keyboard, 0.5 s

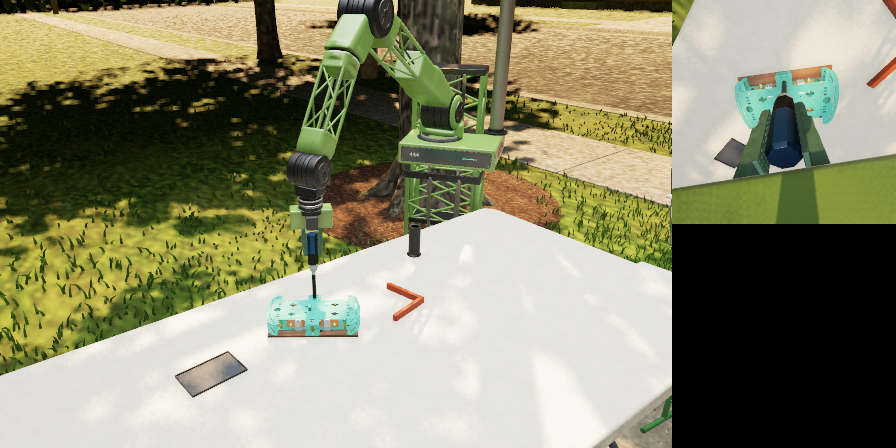R -81 696 1350, 0 100 1, 99 0 10, 28. Base. Camera 1641, -1 41 91, 100 2 0

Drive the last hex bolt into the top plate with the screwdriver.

> d5 r3 j2 x13
